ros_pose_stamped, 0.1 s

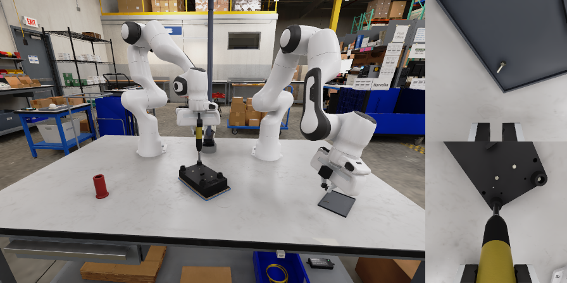R 286 -24 215, 0 0 -100, 17 -99 0, 30. L 509 486 80, -5 -21 -98, 95 30 -11, 10. Camera 1169 94 487, -94 -6 -34, -6 100 1
right_pose: {position: {x: 0.2857, y: -0.0244, z: 0.2148}, orientation: {x: 0.996, y: 0.087, z: 0.002, w: 0.001}}
right_gripper: {position: 0.0301}
left_pose: {position: {x: 0.5093, y: 0.4859, z: 0.0796}, orientation: {x: 0.582, y: 0.806, z: -0.101, w: 0.044}}
left_gripper: {position: 0.0103}

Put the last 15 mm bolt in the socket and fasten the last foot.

right_pose: {position: {x: 0.2849, y: -0.0253, z: 0.2098}, orientation: {x: 0.996, y: 0.087, z: 0.003, w: -0.001}}
right_gripper: {position: 0.0007}
left_pose: {position: {x: 0.5037, y: 0.5043, z: 0.0539}, orientation: {x: 0.696, y: 0.717, z: -0.032, w: 0.015}}
